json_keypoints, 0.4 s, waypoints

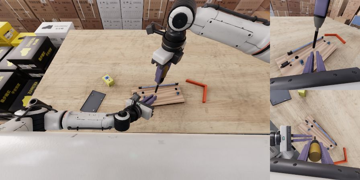R 445 -114 210, 1 0 -100, 71 -70 0, 34. L 414 -99 65, 65 -58 -49, -52 -81 27, 10. Base. Camera 138 0 600, 52 1 -86, 1 -100 0
{"right": {"points": [444.3, -114.0, 330.4, 425.7, -94.7, 210.4, 464.1, -132.4, 210.4]}, "left": {"points": [336.5, -29.4, 124.2, 406.4, -111.5, 69.5, 422.0, -87.4, 61.3]}, "base": [0.0, 0.0, 0.000]}

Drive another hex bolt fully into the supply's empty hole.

{"right": {"points": [451.9, -26.7, 326.1, 431.0, -20.3, 206.1, 472.7, -33.0, 206.1]}, "left": {"points": [338.5, -3.7, 153.5, 407.8, -81.8, 92.4, 410.7, -58.8, 73.6]}, "base": [0.0, -0.1, -0.001]}
